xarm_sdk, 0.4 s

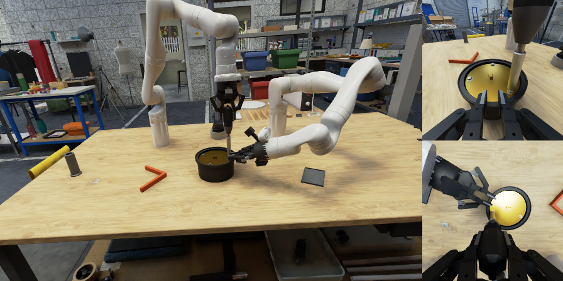R 392 31 251, 0 0 -100, 0 -100 0, 34. L 445 48 99, -46 -81 -37, -87 49 0, 20. Camera 1205 -25 501, -92 -2 -40, 1 100 -7
right.set_servo_cartesian([391.5, 31.4, 251.4, 179.9, -0.2, -0.1])
right.set_gripper_position(336)
left.set_servo_cartesian([444.8, 48.5, 98.7, -179.7, -68.4, -119.8])
left.set_gripper_position(195)

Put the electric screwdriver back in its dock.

right.set_servo_cartesian([391.6, 30.2, 257.0, 179.9, -0.1, -0.1])
right.set_gripper_position(235)
left.set_servo_cartesian([444.8, 49.4, 93.8, -179.8, -67.9, -119.6])
left.set_gripper_position(196)
